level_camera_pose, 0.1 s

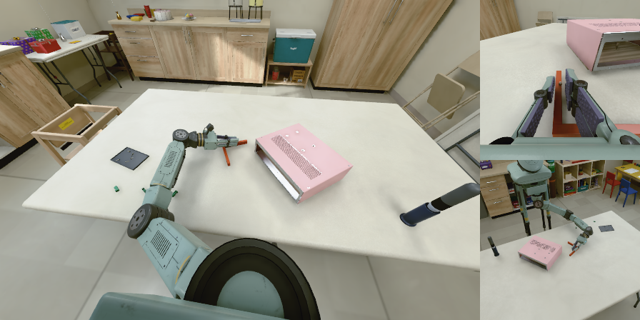R -32 534 597, 93 26 27, 28 0 -96, 18. Base. Camera 573, 0 75 66, 100 0 0
R492633399593526527528500404018 B500500500

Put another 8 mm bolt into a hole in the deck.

R493634399593526527528500404019
